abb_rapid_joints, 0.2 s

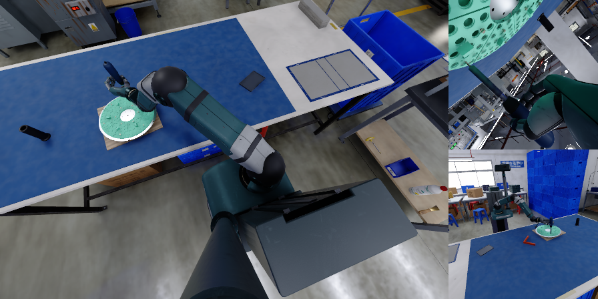R joints -37 60 80 -51 -91, 724 456 166, 100 0 4, 0 100 0, 23, tips 16 29 123, 21 67 125, 4 68 125. Torso joints 559. Base. Camera -7 155 725, 34 -12 -93, -33 -95 0
MoveAbsJ [-37.0,59.6,80.0,-51.4,-91.4], vmax, fine, tool0;
g_MoveTo 23.4;
Set_thumb [16.2,29.2,123.2];
Set_index [20.6,67.5,124.9];
Set_middle [4.3,67.8,124.6];
Set_torso [559.4];
Set_base [0.0,0.0,0.0];

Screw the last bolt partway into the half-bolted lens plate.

MoveAbsJ [-36.9,59.3,80.5,-51.6,-91.3], vmax, fine, tool0;
g_MoveTo 8.7;
Set_thumb [16.8,52.7,114.4];
Set_index [20.1,49.8,118.7];
Set_middle [4.5,60.1,122.0];
